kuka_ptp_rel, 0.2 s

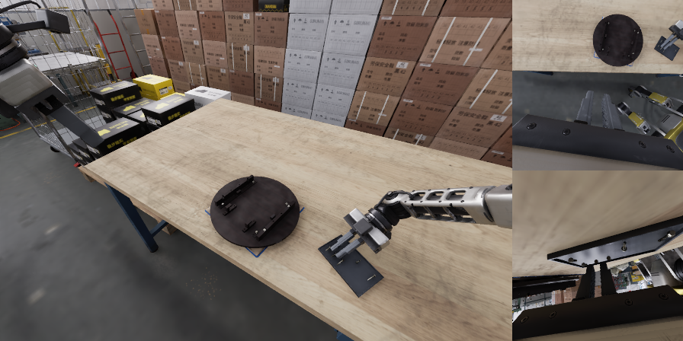R joints 63 62 -113 67 -23 66 47, 355 -311 24, -14 79 -60, -98 -18 0, 11. L joints 111 51 -88 98 -72 86 -6, 475 186 395, 19 -27 -94, -83 -56 0, 17. Torso joints 445. Base. Head -13 40. Camera 123 -19 568, 75 -17 -64, -22 -97 0

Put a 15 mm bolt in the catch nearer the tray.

R: PTP_REL {A1 -0.68, A2 -0.54, A3 0.12, A4 -0.75, A5 0.31, A6 -0.07, A7 -0.53}
